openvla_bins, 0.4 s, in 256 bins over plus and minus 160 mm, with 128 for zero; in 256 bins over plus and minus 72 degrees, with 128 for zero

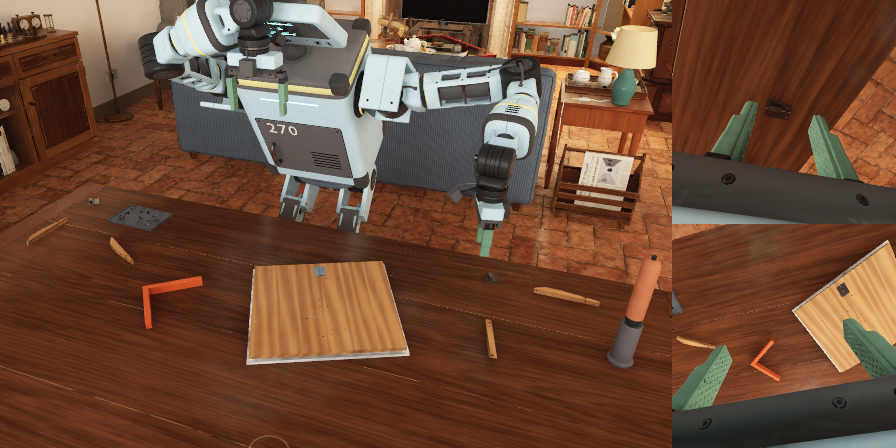R -173 -261 1268, 0 87 49, 94 17 -29, 110. L 342 47 1320, -1 87 49, 10 -49 87, 52. Base. Camera 784, 1 -87 -50

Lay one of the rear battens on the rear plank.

128 128 128 128 128 128 255 139 150 136 128 128 128 83 128 128 128
